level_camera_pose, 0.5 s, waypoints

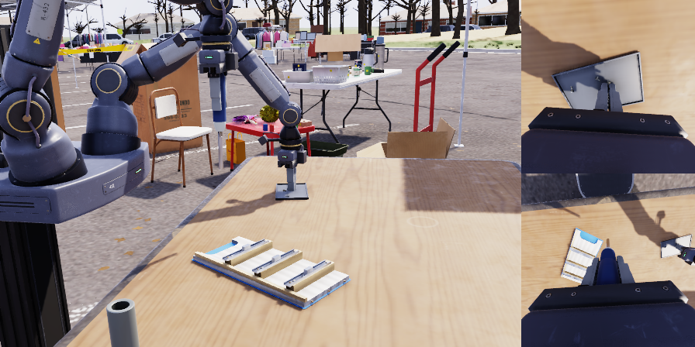R -100 152 1146, -1 100 0, 22 0 98, 31. L 78 456 1473, 0 100 0, 37 0 93, 2. Base. Camera 1231, -1 27 96, 100 4 0
R475538536499600500522500598031 L520614618500600500537500593002 B500500500

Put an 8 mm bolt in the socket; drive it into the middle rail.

R479536540500600500522501598000 L519611618499600499537501593002
